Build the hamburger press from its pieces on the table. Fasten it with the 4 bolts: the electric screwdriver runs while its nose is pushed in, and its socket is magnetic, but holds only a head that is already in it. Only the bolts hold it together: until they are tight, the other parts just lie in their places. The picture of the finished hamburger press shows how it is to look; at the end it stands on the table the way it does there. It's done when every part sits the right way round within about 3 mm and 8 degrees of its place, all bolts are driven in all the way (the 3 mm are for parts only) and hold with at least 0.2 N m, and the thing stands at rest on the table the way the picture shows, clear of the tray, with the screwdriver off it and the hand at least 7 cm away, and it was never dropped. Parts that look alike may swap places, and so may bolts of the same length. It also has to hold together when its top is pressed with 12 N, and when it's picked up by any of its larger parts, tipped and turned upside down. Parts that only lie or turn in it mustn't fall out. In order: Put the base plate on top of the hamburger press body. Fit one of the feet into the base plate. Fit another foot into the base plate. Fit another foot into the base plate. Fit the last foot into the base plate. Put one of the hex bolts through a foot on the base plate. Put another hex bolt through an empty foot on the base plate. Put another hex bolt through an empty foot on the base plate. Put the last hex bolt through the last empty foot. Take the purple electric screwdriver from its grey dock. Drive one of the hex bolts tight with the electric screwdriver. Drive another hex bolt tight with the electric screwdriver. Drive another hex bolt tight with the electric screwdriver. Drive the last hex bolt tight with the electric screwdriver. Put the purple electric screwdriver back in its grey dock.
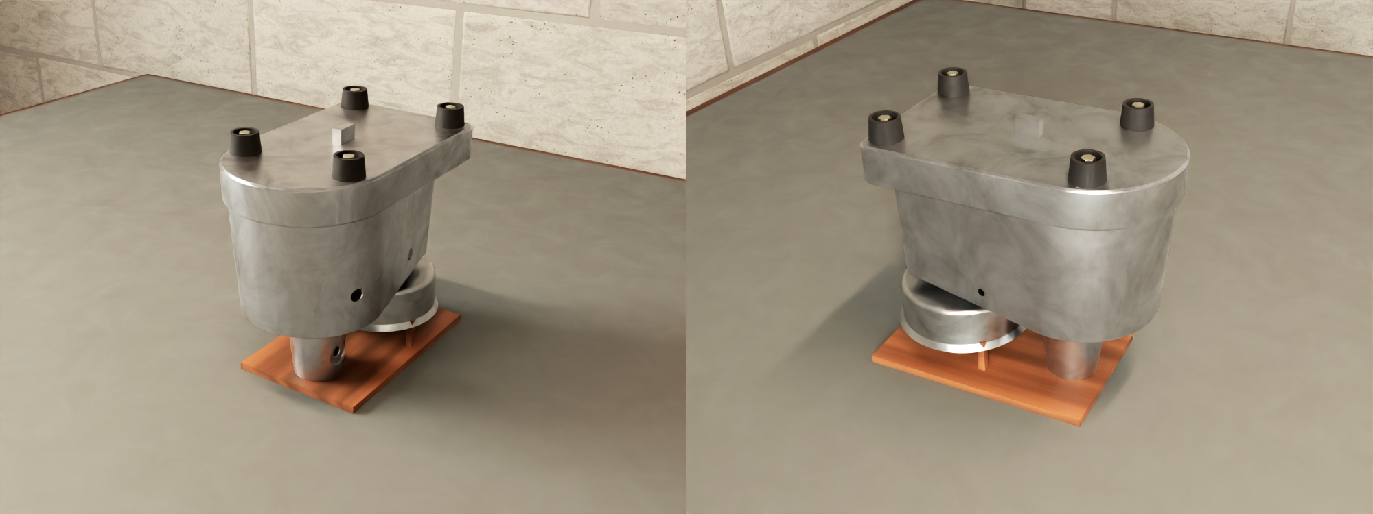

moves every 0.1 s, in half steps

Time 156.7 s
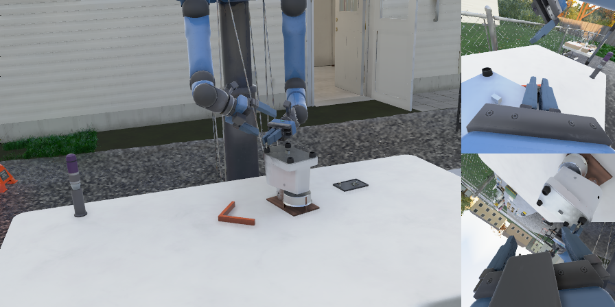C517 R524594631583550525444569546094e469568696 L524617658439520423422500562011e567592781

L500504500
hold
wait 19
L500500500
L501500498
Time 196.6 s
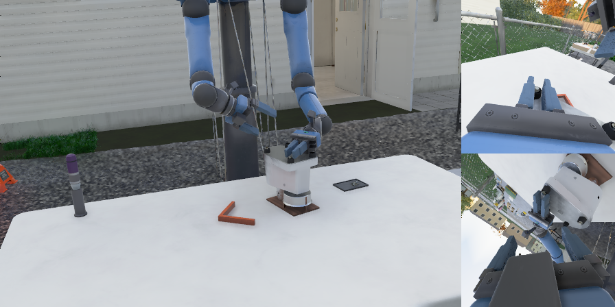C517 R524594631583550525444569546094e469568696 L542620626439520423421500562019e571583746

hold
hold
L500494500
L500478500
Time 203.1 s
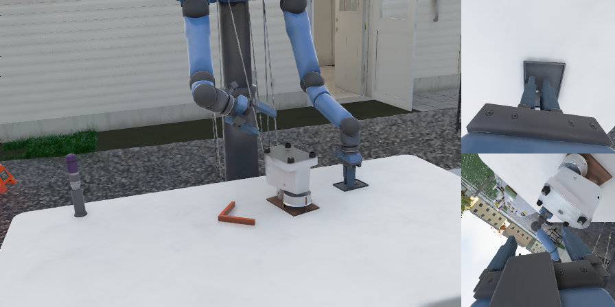C517 R524594631583550525444569546094e469568696 L604673679500600501473499596015e581583747

L502508501
L503504502
L505500503
L506498501
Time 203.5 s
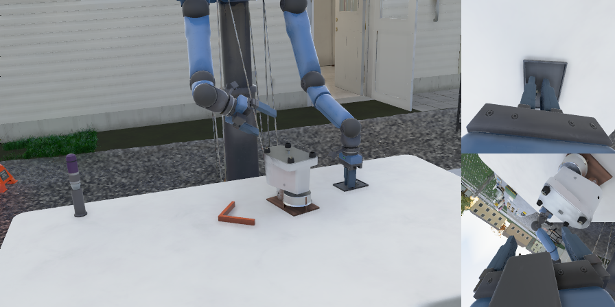C517 R524594631583550525444569546094e469568696 L605674679500600500473499596015e581582747

L508500502
L508500502
hold
hold
L500498500500500500485
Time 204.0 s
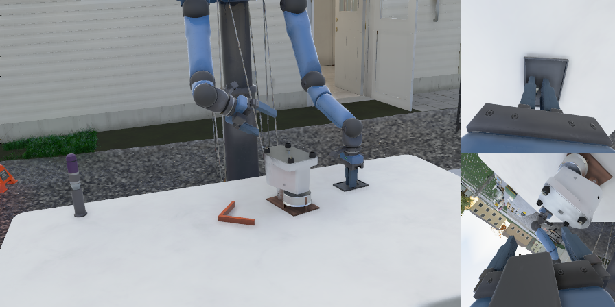C517 R524594631583550525444569546094e469568696 L606674679500600500473499596015e582582747

hold
hold
hold
hold
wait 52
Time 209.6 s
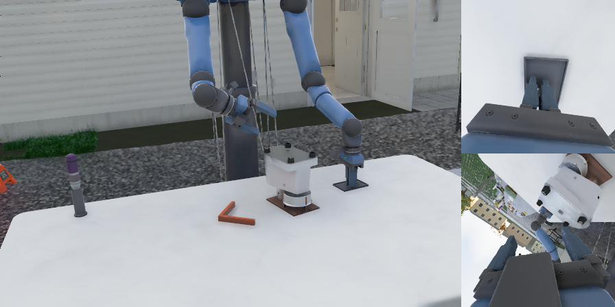C517 R524594631583550525444569546094e469568696 L606674679500600500473499596011e582582747

L500486500
L500466500
L489450498498500508500
L474440497494498518500
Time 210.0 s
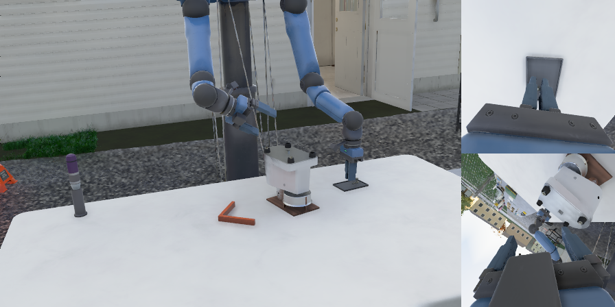C517 R524594631583550525444569546094e469568696 L605665679495600499473500596011e581584750

L455432494491498532500
L435426492487500543500
L427424490485500547500
L427422490485498547500
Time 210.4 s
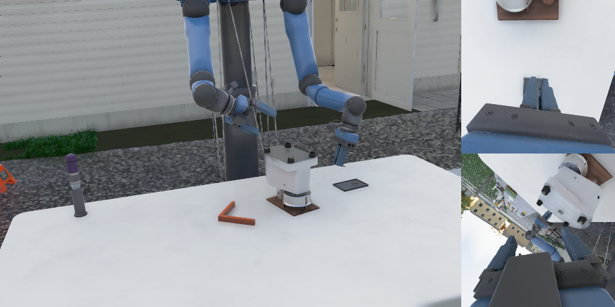C517 R524594631583550525444569546094e469568696 L591649677466593488472502596011e580586756

L428418488487498546500
L427418490487498546500
L425420489487498546500
L424420488486500548500
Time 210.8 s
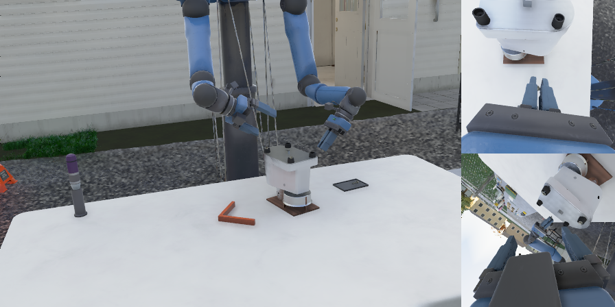C517 R524594631583550525444569546094e469568696 L575630674437575479470502595011e580588759

L421420489485500549500
L421422489485498549500
L418428485484498551500
L413436482482498554500
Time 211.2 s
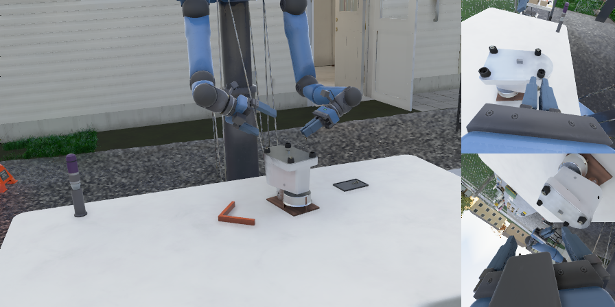C517 R524594631583550525444569546094e469568696 L557614671415544471469502595011e578589762

L418452485484498551500
L434470487488496544500
L455494490492496530500
L475516495495498516500
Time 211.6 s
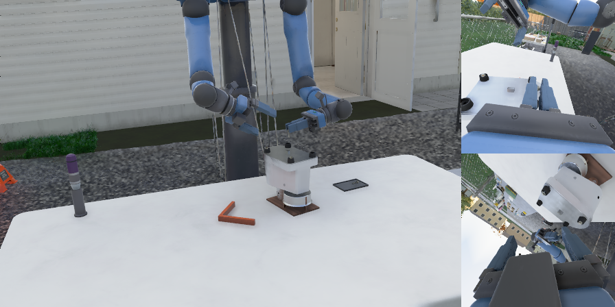C517 R524594631583550525444569546094e469568696 L545610669407517467467501594011e575589763

L489524498498500508500
L496524500
L500516500
hold
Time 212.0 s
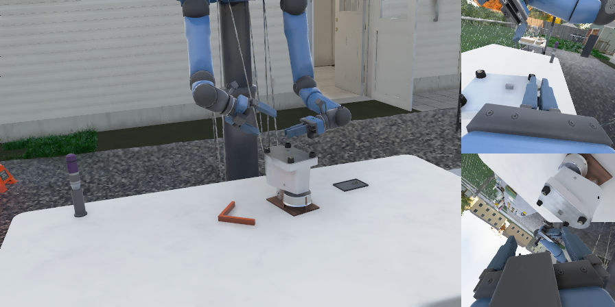C517 R524594631583550525444569546094e469568696 L544614669407514467467501594011e575589762

hold
L499500502
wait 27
L500502500
L499506502
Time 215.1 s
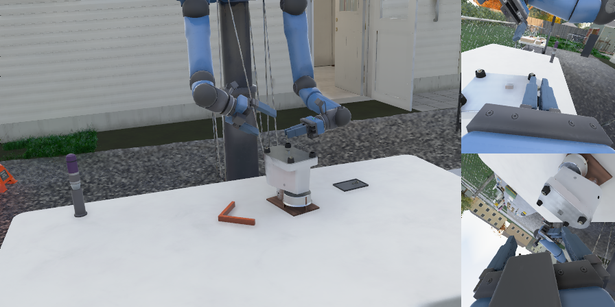C517 R524594631583550525444569546094e469568696 L544614669407514467467501594011e575589762

L501508503
L502508504
L503506502
L502504501
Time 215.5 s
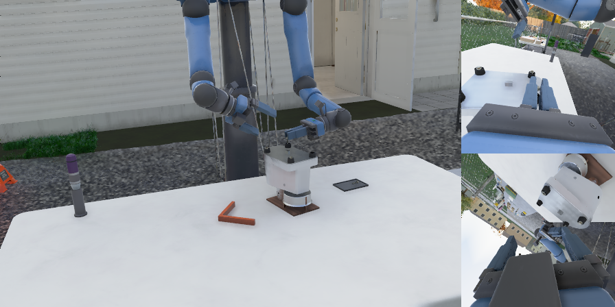C517 R524594631583550525444569546094e469568696 L544616669407514467467501594011e575589762

L502502501
L502502501
L502504501
L502506501
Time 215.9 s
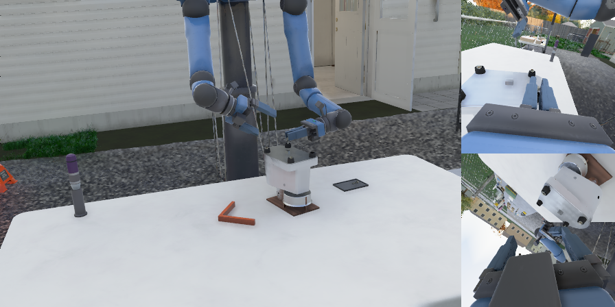C517 R524594631583550525444569546094e469568696 L545617669407514467467501594011e575589762

hold
L500502500
hold
hold
